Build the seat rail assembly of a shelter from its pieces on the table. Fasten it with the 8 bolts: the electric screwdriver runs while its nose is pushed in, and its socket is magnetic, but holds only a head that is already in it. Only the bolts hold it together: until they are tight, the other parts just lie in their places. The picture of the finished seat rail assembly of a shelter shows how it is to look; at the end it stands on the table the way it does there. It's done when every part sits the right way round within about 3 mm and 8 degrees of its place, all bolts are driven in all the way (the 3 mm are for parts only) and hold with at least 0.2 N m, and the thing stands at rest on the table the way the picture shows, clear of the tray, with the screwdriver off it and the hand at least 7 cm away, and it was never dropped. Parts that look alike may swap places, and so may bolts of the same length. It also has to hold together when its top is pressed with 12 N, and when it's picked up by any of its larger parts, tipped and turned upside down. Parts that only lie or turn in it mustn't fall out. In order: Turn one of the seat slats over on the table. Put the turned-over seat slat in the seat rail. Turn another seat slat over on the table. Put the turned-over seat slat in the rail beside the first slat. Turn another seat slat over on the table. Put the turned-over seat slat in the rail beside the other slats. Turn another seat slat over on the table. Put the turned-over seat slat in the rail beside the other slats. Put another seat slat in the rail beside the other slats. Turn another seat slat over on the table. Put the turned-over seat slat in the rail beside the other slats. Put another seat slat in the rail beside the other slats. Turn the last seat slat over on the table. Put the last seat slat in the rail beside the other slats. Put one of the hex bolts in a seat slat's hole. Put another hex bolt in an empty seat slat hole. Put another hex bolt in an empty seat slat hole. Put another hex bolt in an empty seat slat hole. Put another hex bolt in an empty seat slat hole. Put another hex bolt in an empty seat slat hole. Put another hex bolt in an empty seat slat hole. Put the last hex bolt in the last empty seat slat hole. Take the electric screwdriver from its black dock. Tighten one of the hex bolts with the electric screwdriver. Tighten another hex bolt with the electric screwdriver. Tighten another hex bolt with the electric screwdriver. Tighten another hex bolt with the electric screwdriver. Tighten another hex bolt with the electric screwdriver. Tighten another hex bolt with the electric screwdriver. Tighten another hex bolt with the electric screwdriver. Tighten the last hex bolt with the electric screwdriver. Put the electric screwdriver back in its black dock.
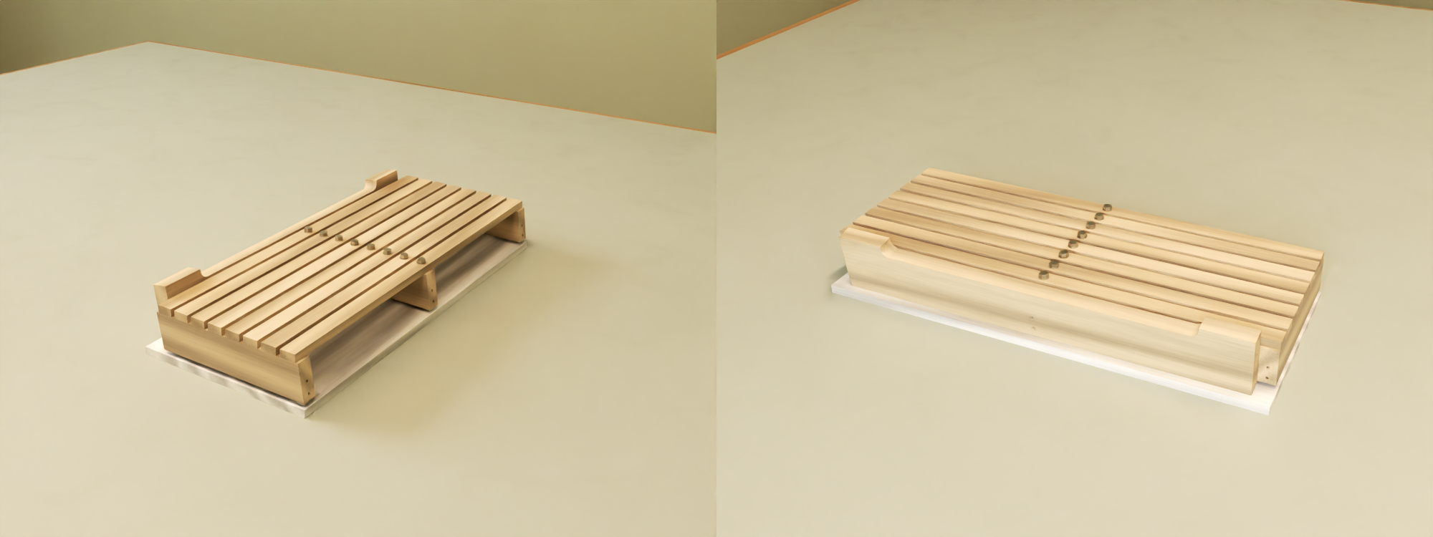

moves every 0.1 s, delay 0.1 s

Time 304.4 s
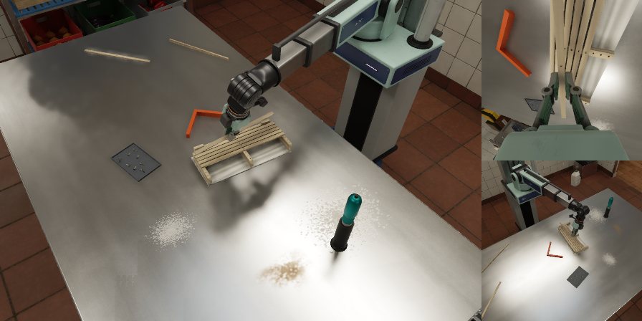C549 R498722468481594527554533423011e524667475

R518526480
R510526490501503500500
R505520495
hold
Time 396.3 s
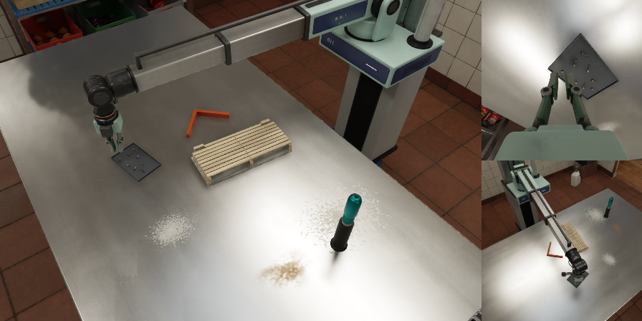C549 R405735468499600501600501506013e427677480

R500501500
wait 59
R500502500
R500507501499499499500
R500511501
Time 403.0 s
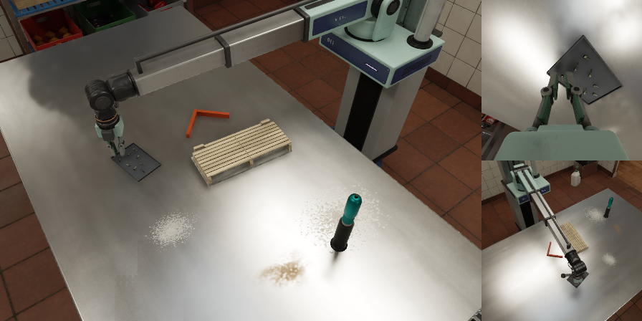C549 R405740468500600500600500507013e427681480

R501510500
R500508500
R500506500
hold
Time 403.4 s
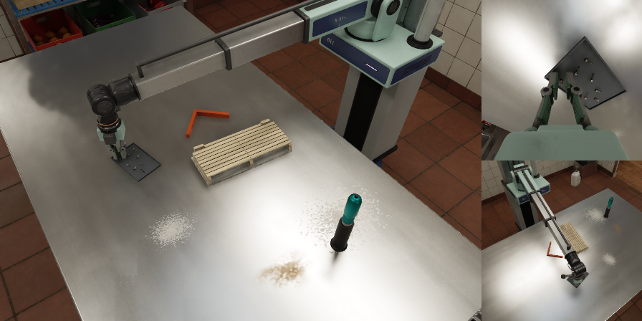C549 R405743468500600500600500507013e427684480

R500504501500500500487
hold
hold
hold
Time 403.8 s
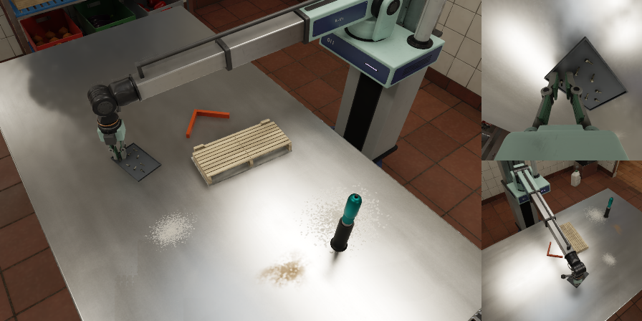C549 R405743468499600500600501507006e427684481

hold
hold
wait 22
R500501500
R501493500
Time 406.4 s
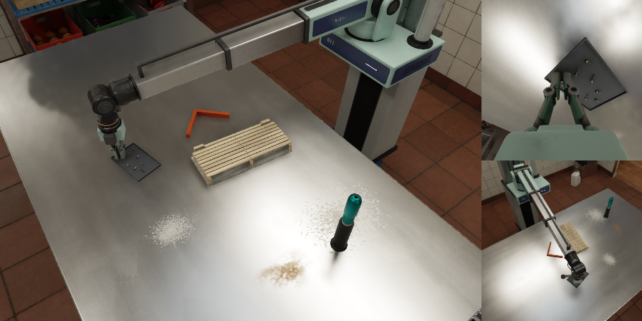C549 R405743468499600499600501507005e427684481

R505483499
R516472498500499500500
R528465497503497501500
R499502500500500500500
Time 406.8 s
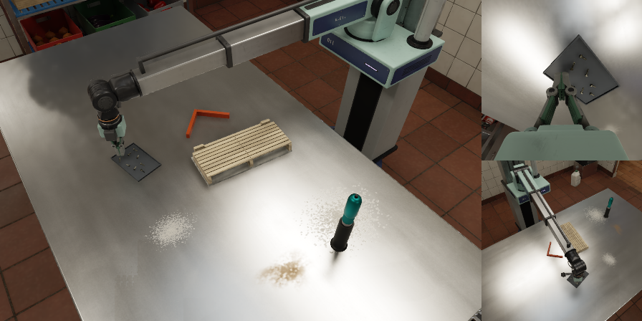C549 R409735468499600500600501508000e431677480

hold
hold
hold
hold
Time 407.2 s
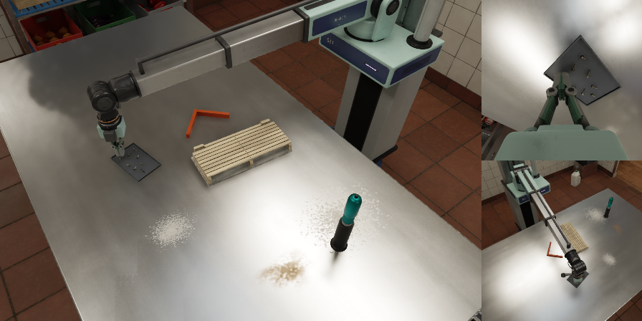C549 R406740468500600500600500507000e428681481

hold
hold
hold
hold
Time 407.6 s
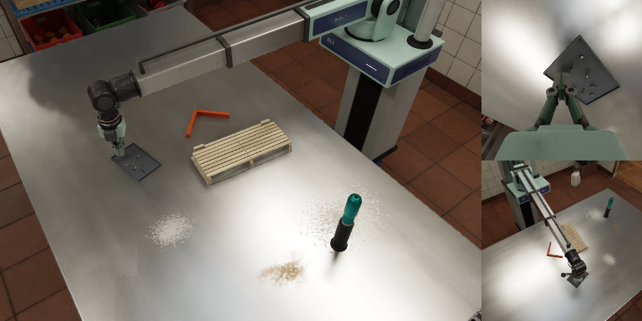C549 R406739468499600500600501507000e428681481

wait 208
R500497500500500500514
R502490500500500500506
R504483500500503500500
R506484500500514500500
R507489499500526500500
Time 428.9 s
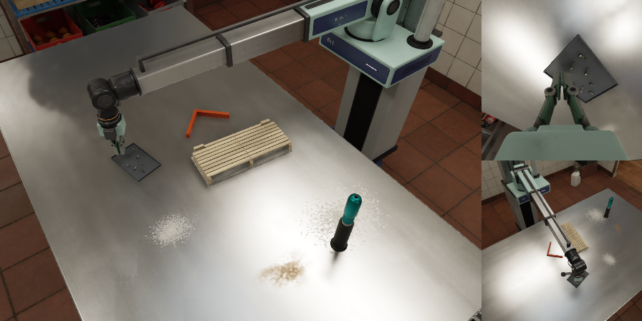C549 R407737468499600500600501507002e429678481

R506495498500537500500
R505497498500543500505
R504498498500546500500
R504499499500548500500
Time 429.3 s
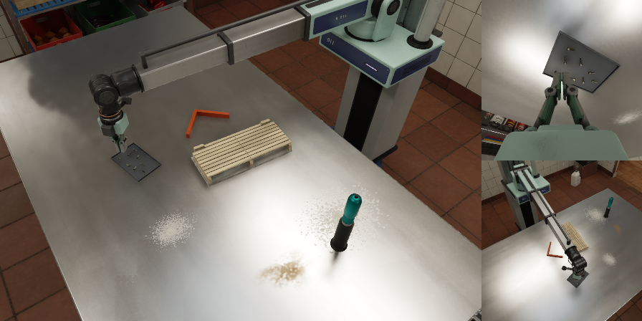C549 R409734467499600499595501470002e431676480

R505499499500549500500
R505500499500549500504
R505500499500549500500
R505500499500549500500
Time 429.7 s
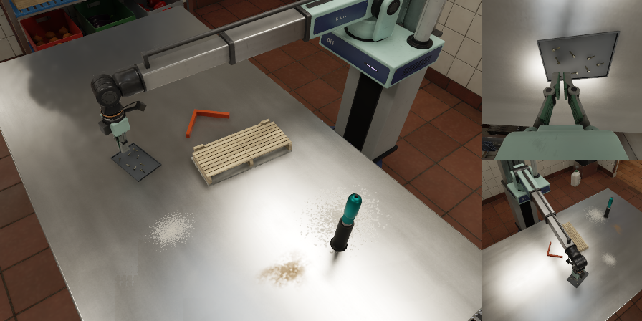C549 R410734467499600500559501419006e433675480

R506500499500549500500
R506501499500549500503
R506501499500549500500
R506501499500549500503
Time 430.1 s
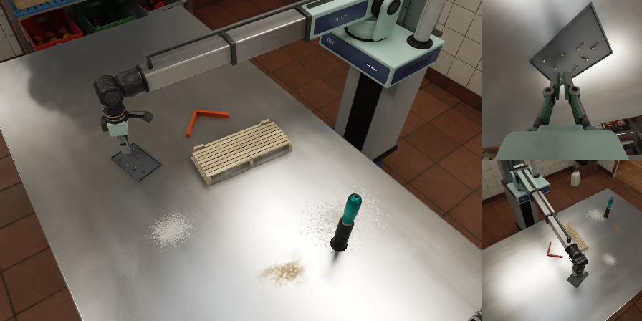C549 R412734467498600500512500401007e435675479

R507501499500549499500
R507501500500549499500
R507502500500549500500
R506502500500549500500
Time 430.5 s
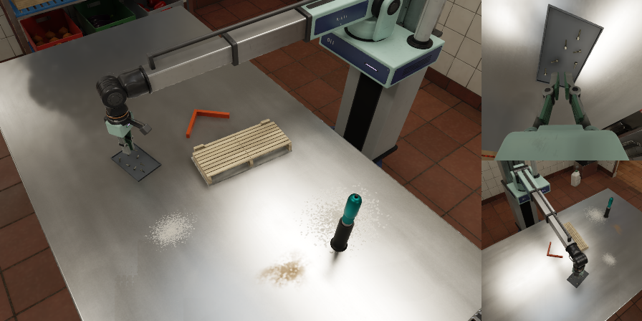C549 R414734467499600500456500410009e436676479

R506502499500549500500
R505502499500549500505
R506502498500547500500
R506501498500545500503
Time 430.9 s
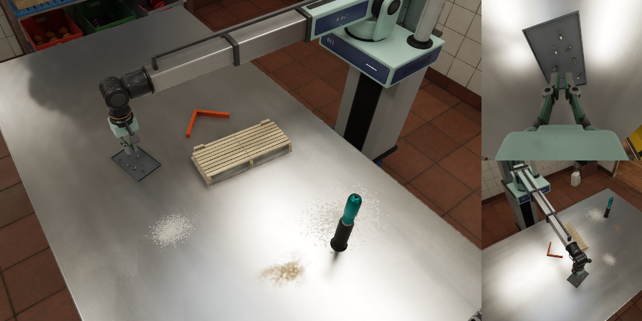C549 R416735467499600501411500455009e439677479

R506501498500539500500
R505501498500532500500
R504501499500523500500
R502501499500516500500
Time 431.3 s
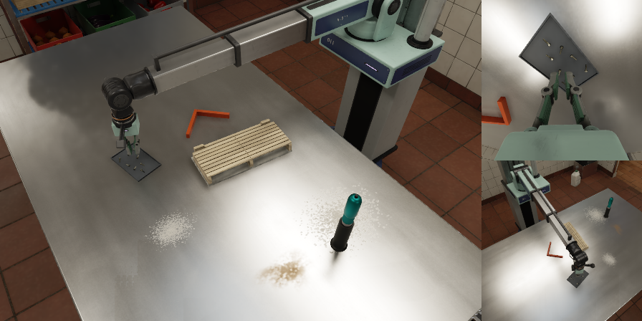C549 R418735467499600501400499497012e440677478

hold
hold
hold
hold
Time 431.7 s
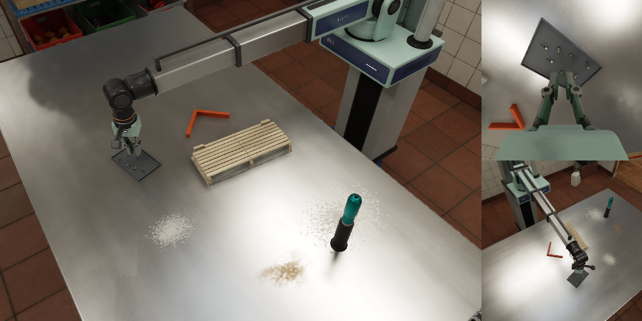C549 R419735466499600501400499508012e441677478

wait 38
R501502500
R501507500500501500500
R501511500
R501514500
R500514500500501500500
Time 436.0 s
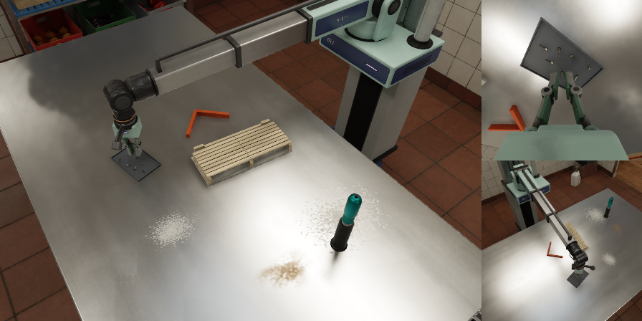C549 R419738466499600501400499508012e441680478

R500513500
R500512500
R500510499500501500500
R500509499
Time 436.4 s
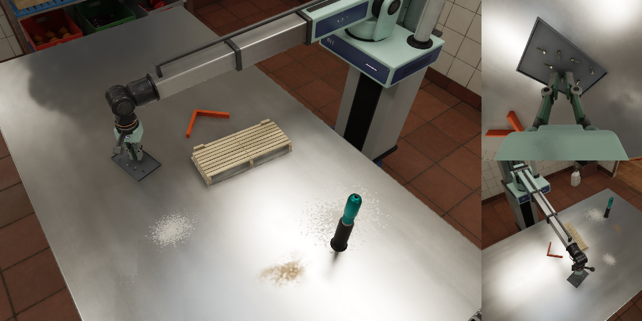C549 R419742466499600501400499509012e441683478

R499507499
hold
R500502499
R500502499500500500488
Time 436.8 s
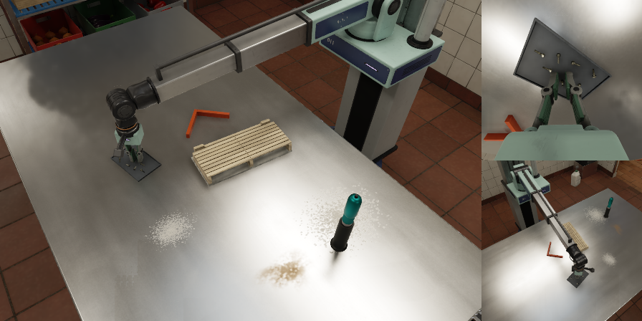C549 R419744466499600501400499510012e441685478

hold
hold
hold
hold
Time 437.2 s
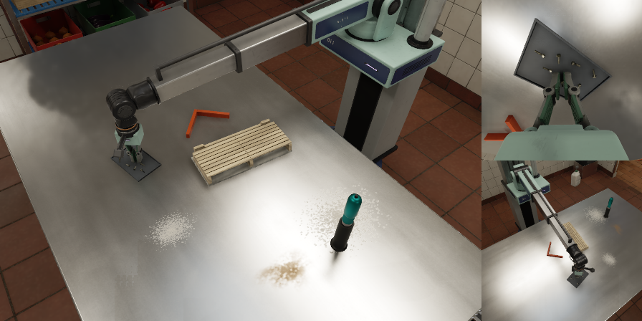C549 R419744466499600501400499510006e441685478

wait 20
R500498500
R502490500
R507479500
R516468499500499500500
R522466498502493501500
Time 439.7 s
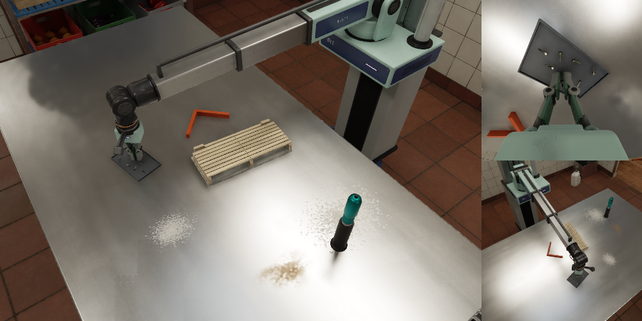C549 R420740466499600500400499510006e441682478

R523473499506479502500
R521484500511466503500
R521492500515458503500
R524495500516456502500
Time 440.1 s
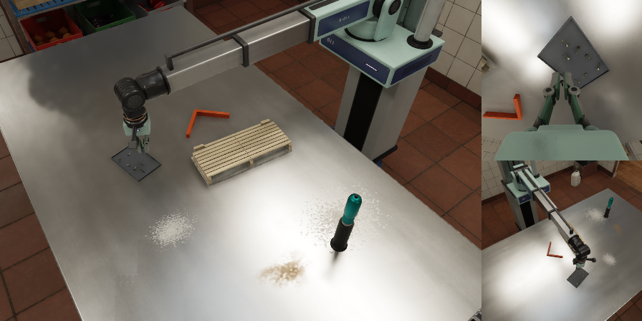C549 R429731466495599510403497477006e452674473

R529496500517456501500
R534497500518456500500
R536497500519456499500
R537497500520456497500
